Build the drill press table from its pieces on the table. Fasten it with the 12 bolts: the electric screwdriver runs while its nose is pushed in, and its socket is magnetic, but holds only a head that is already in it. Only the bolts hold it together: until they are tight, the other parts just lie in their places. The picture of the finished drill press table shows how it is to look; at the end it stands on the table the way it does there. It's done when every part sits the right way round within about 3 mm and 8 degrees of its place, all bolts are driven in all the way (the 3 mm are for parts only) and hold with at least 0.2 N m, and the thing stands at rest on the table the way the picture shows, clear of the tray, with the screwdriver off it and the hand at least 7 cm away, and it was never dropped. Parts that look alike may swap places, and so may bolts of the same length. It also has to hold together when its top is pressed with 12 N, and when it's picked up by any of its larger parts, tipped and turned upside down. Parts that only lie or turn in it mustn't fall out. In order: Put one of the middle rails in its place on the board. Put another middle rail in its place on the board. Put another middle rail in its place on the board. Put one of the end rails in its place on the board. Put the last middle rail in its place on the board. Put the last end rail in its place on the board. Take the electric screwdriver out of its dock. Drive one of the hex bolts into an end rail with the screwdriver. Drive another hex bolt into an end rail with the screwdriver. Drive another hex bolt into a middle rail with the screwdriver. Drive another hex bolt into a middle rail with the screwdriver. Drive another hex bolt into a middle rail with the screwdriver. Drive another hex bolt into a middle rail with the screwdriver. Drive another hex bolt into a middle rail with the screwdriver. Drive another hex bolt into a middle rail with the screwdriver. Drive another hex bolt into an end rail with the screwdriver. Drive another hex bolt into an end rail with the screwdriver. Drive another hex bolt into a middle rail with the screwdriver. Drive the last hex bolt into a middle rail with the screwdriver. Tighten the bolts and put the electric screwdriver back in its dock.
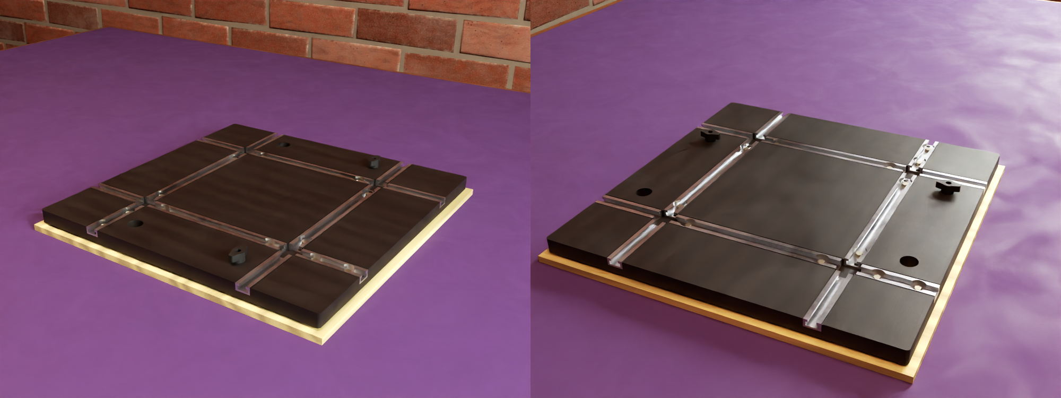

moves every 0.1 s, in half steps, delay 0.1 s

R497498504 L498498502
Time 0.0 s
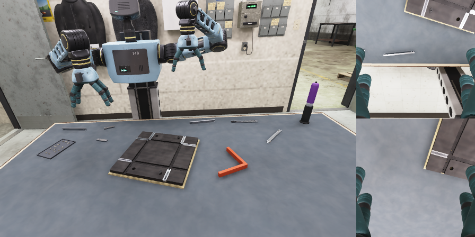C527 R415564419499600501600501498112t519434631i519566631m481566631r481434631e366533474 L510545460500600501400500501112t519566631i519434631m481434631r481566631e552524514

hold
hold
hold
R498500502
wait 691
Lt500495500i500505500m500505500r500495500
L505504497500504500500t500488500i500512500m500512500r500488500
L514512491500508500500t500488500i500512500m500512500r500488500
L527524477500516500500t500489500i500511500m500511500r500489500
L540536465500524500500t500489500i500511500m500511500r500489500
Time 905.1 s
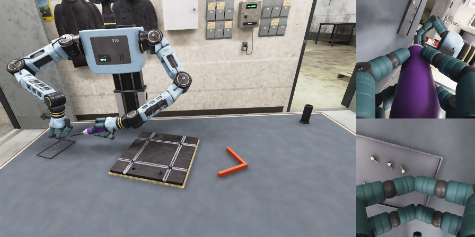C527 R343627459480598501511501599000t519494607i519505607m481505607r481495607e295545498 L391614453404527510471410467011t521513630i519486630m481493628r481507628e503570488

Li499521490m499515492r499487493
Li499521490m499515492r499487493
Li499521490m499515492r499487493
Li499521490m499515492r499487493
Li499521490m499515492r499487493
Li499521490m499515492r499487493
Li499521490m499515492r499487493
Li499521490m499515492r499487493
Li499521490m499515492r499487493
Li499521490m499515492r499487493
Li499521490m499515492r499487494
Li499521490m499515492r499487494
Li499521490m499515492r499487494
Li499521490m499515492r499487493
Li499521490m499515492r499487493
Li499521490m499515492r499487493
Li499521490m499515492r499487493
Li499521490m499515492r499487493
Li499521490m499515492r499487493
Li499521490m499515492r499487493
Li499521490m499515492r499487493
Li499521490m499515492r499487493
Li499521490m499515492r499487493
Li499521490m499515492r499487493
Li499521490m499515492r499487493
Li499521490m499515492r499487493
Li499521490m499515492r499487493
Li499521490m499515492r499487493
Li499521490m499515492r499487493
Li499521490m499515492r499487493
Li499521490m499515492r498487493
Li498521490m499515492r498487493
Li498521490m499515492r498487493
Li498521490m499515492r498487493
Li498521490m499515492r498487493
Li498521490m498515492r498487493
Li498521489m498515491r498487493
Li498521489m498515491r498487493
Li498521490m498515492r498487493
Li498521490m498515492r498487493
Li498521490m498515492r498487493
Li498521490m498515492r498487493
Li498521490m498515492r498487493
Li498521490m498515492r498487493
Li498521490m498515492r498487493
Li498521490m498515492r498487493
Li498521490m498515492r498487493
Li498521490m498515492r498487493
Li498521490m498515492r498487493
Li498521490m498515492r498487493
Li498521490m498515492r498487493
Li498521490m498515492r498487493
Li498521490m498515492r498487493
Li498521490m498515492r498487493
Li498521490m498515492r498487493
Li498521490m498515492r498487493
Li498521490m498515492r498487493
Li498521490m498515492r498487493
Lt499488495i498521490m498515492r498487493
Li498521490m498515492r498487493
Li498521490m498515492r498487493
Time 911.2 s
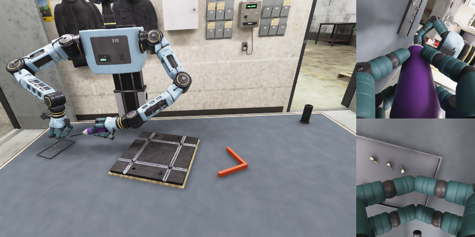C527 R343627459480598501512501599000t519494607i519505607m481505607r481495607e295544498 L391614453404527510471410467011t521513630i519486630m481493628r481507628e503570488

Lt497487494r500486492
hold
hold
hold
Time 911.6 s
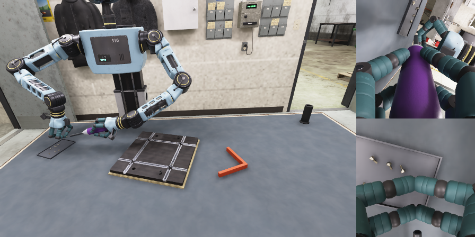C527 R343627459480598501512501599000t519494607i519505607m481505607r481495607e295544498 L391614453404527510471410467010t521512630i519486630m481493628r481507628e503570488

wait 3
R506498501
R512496502502500500500
R514494501
R516492501502500498500
R514494503502498498500r500509493
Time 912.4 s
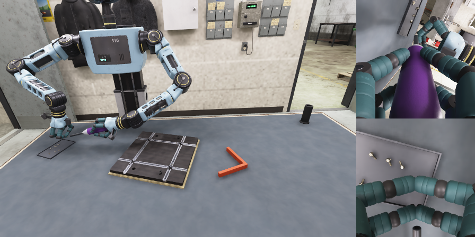C527 R345626459480598502512500599000t519494607i519505607m481505607r481495607e296545497 L391614453404527510471410467010t521512630i519486630m481493628r481507628e503570488

R514494503
R514496503502498500500
R512496502
R508498502
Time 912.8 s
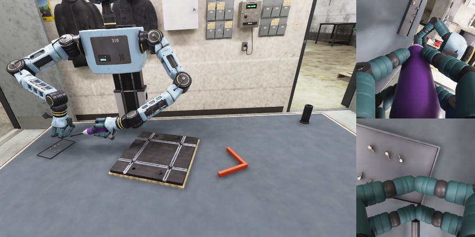C527 R347626459481598503511499599000t519494607i519505607m481505607r481495607e297545496 L391614453404527510471410467010t521512630i519486630m481493628r481507628e503570488

R506498501
R504498501
R504498501
R504498501
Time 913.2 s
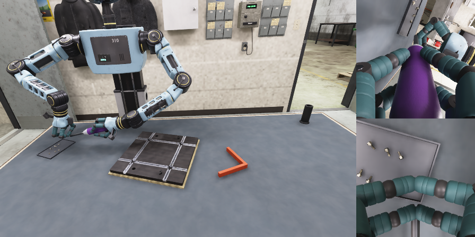C527 R348626459480598503511499599000t519494607i519505607m481505607r481495607e297546495 L391614453404527510471410467010t521512630i519486630m481493628r481507628e503570488

R504498501
R504498501
hold
hold
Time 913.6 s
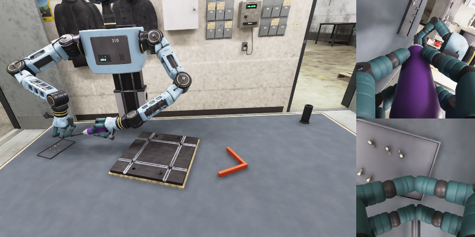C527 R348625459480598503511499599000t519494607i519505607m481505607r481495607e298546495 L391614453404527510471410467010t521512630i519486630m481493628r481507628e503570488

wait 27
R502498502t500505497i500493495m500493495r500507495
R504498503t500504498i500494497m500494496r500505496
Rt500503498i500496497m500495497r500504497
Ri500496498m500496498r500504498
Rt500502499i500497498m500497498r500503498
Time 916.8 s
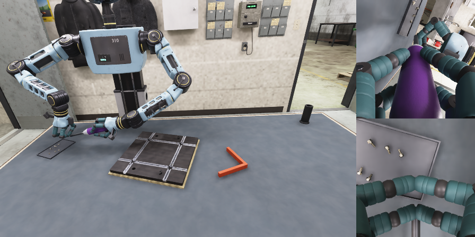C527 R348625459480598503511499599000t519494608i519505608m481505608r481495608e298546495 L391614453404527510471410467010t521512630i519486630m481493628r481507628e503570488

R497500504i500496498r500503498
R493500503m500497498r500503498
R489502504i500497498
R487504503
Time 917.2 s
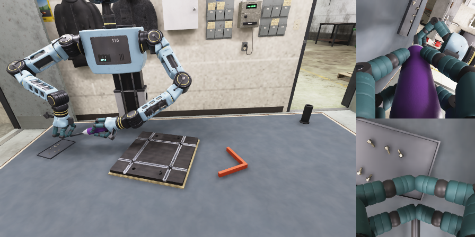C527 R348625459481598503511499599000t519494609i519506608m481505608r481495608e297546495 L391614453404527510471410467010t521512630i519486630m481493628r481507628e503570488

R485504503
R484504501i500497498m500498499r500502499
R484502499
R486502497
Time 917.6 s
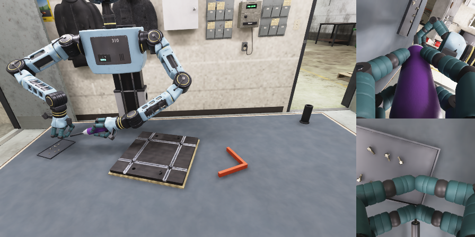C527 R345626459481598503511499599000t519494609i519506608m481505608r481495608e296545496 L391614453404527510471410467010t521512630i519486630m481493628r481507628e503570488

R490502500
R492500500
R496500501
hold
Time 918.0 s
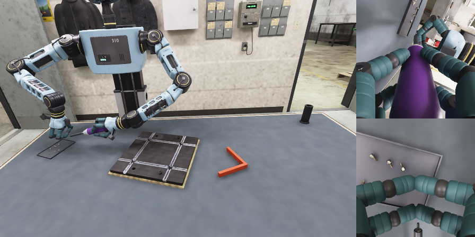C527 R343627459481598503511499599000t519494609i519506608m481505608r481495608e296545497 L391614453404527510471410467010t521512630i519486630m481493628r481507628e503570488

hold
hold
hold
hold
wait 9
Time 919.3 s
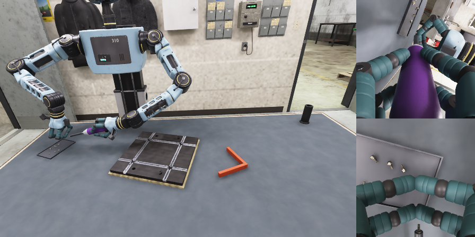C527 R343627458481598503511499599000t519494609i519506608m481505608r481495608e296545497 L391614453404527510471410467010t521512630i519486630m481493628r481507628e503570488

hold
hold
hold
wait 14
R500498500500502500500t500502499 L504496503498500500500
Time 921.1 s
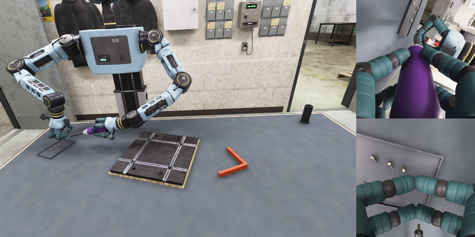C527 R343627458481598503511499599000t519494609i519506608m481505608r481495608e296545497 L391614453404527510471410467010t521512630i519486630m481493628r481507628e503570488

R499498496500506500500t500500499i500500499m500500499r500500499 L510490502495502497500
R496496489500510500500t500497500i500503500m500504500r500496500 L522482501487504493500
R493494482498516500500t500495500i500505501m500506501r500494501 L537470498476508487500
R489492473498524500500 L552460497465512482500
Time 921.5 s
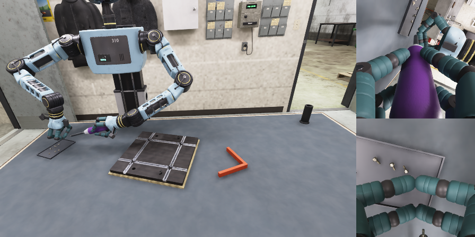C527 R343627457481598504514499599000t519492609i519507608m481507608r481493608e296545497 L393613452405530510468409472010t521512630i519486630m481493628r481507628e504568488

R485492464498532502500 L569448494456518476500e562420478
R484494458498538502500 L581440493449522471500
R483498454498538502500 L590432492445526468500
R485504456498538502500 L589432494446530466500
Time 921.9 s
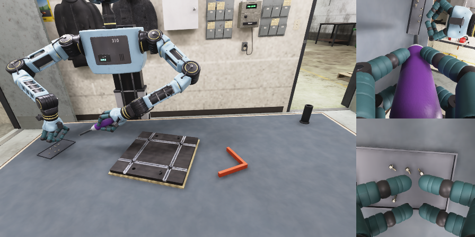C527 R340626451481598507532499595006t519489609i519511609m481511609r481489609e297545496 L404605451411546509454411499010t521512630i519486630m481493628r481507628e514557485

R485512464498532502500 L587434496446534466500
R487518473498526502500 L581438494448538467500
R492522482498516502500 L579444494448540465500
R496524489498510500500 L579448494452542465500
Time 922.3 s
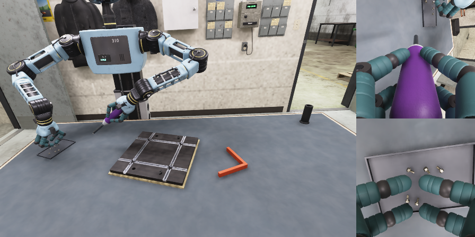C527 R338628445482598510549500587006t519489609i519511609m481511609r481489609e299546493 L419595450424564508442426534010t521512630i519486630m481493628r481507628e524542486

R499524496498504500500 L578454496454546464500
R500520498 L577456496456548464500
R500516500 L575460495459550463500
R500510502 L572462497461552463500
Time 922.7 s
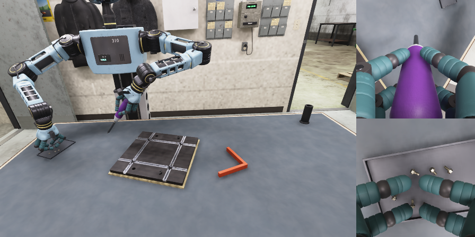C527 R338632443483598510551501586006t519489609i519511609m481511609r481489609e301548492 L432588449440580506442452566010t521512630i519486630m481493628r481507628e528534489

L570468496465554462500
L568472496469556463500
L566480496471558461500
R500500502 L564484495475558462500e498478491
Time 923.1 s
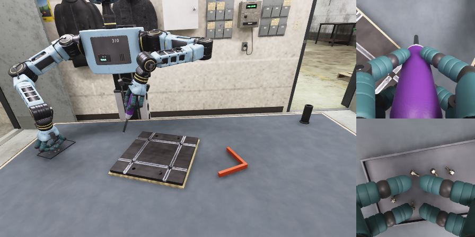C527 R338633443482598509551501586006t519489609i519511609m481511609r481489609e301549492 L444583448460591503459479589010t521512630i519486630m481493628r481507628e530529490

L562490497478560461500
L562496499482558461500
L558502498485556464500
L551508499491550467500
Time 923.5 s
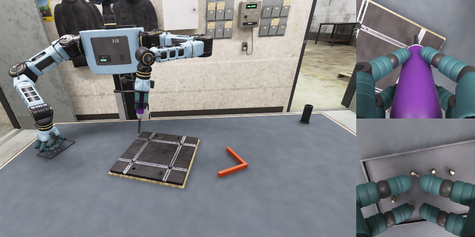C527 R338633443482598509551501586006t519489609i519511609m481511609r481489609e301549492 L455583448481598501488497599010t521512630i519486630m481493628r481507628e530526490

L541514500494542472500
L531520500496532479500
L518526500497520485500
L510526500498512491500
